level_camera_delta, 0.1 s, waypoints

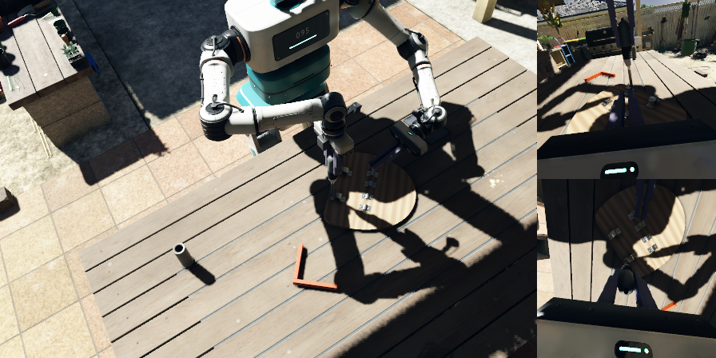R 68 1099 805, 0 100 1, 51 0 -86, 31. L 204 1195 868, -83 25 -50, -51 0 86, 8. Base. Camera 1287, -10 81 57, 99 12 0

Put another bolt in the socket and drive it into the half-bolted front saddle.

R500499500500501500491 L500500500500500499501 B500500500
